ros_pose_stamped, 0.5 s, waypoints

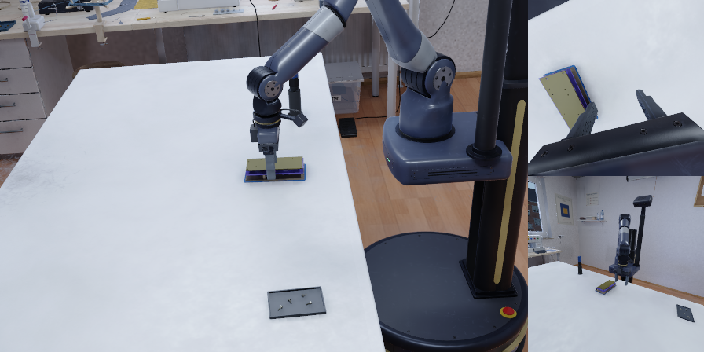R 493 228 97, 0 -1 -100, 4 100 -1, 72. Base. Camera 444 1634 900, 4 -86 -51, -100 -1 -8
pose: {position: {x: 0.4928, y: 0.2284, z: 0.0965}, orientation: {x: -0.022, y: -1.000, z: 0.005, w: 0.002}}
gripper: {position: 0.0725}
base: {forward: 0.0000, left: 0.0000, turn_left: 0.000}

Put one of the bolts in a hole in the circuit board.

pose: {position: {x: 0.4925, y: 0.2288, z: 0.0966}, orientation: {x: -0.022, y: -1.000, z: 0.005, w: 0.002}}
gripper: {position: 0.0719}
base: {forward: -0.0012, left: 0.1463, turn_left: 0.000}
